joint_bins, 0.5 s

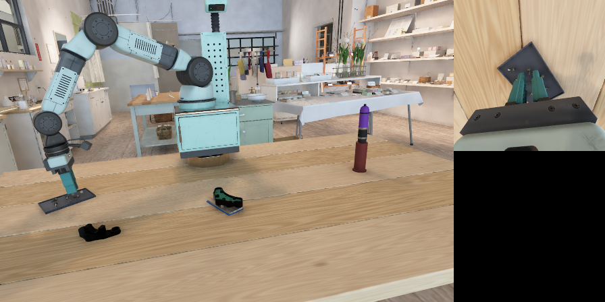R joints 65 61 2 88 0 36 18, 236 -485 40, -2 10 -99, 99 15 0, 16. Camera 1149 -133 392, -94 18 -29, 20 98 -6

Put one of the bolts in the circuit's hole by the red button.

126 127 128 138 129 119 129 44
